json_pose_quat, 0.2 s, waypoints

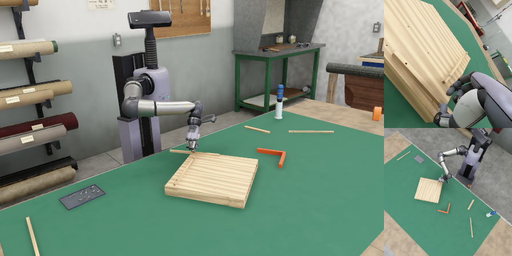R 500 -238 54, 0 0 -100, 33 -94 0, 9, tips 14 24 90, 15 54 91, 5 36 62, -8 34 55. Base. Camera 1250 -1227 654, -57 74 -37, 80 59 -4
{"arm": {"position": [0.500, -0.238, 0.054], "rotation": [0.002, -0.986, -0.169, 0.000], "gripper": 0.009, "thumb": [0.014, 0.024, 0.090], "index": [0.015, 0.054, 0.091], "middle": [0.005, 0.036, 0.062], "ring": [-0.008, 0.034, 0.055]}, "base": [0.000, 0.000, 0.000]}

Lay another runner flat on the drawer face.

{"arm": {"position": [0.499, -0.239, 0.040], "rotation": [0.001, -0.987, -0.158, 0.001], "gripper": 0.010, "index": [0.014, 0.054, 0.091]}, "base": [0.000, 0.001, -0.001]}
